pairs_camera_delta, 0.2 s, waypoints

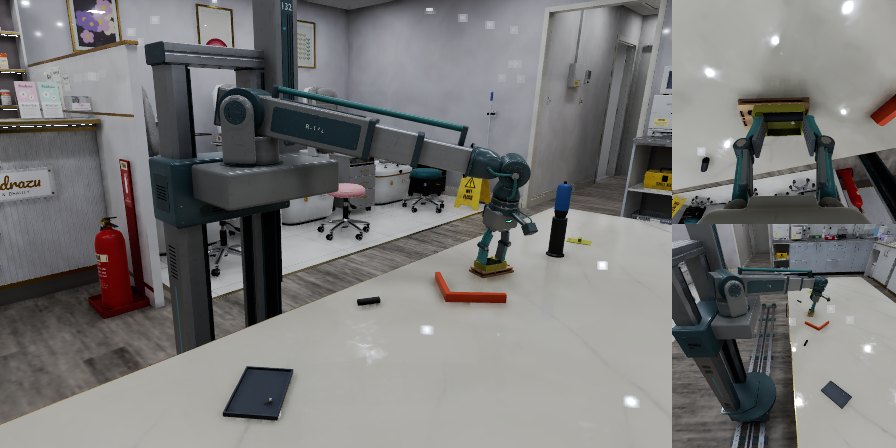R 395 82 1128, -7 91 42, -91 11 -40, 48. Base. Camera 425, 0 -96 -27

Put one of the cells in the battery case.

grip=+15
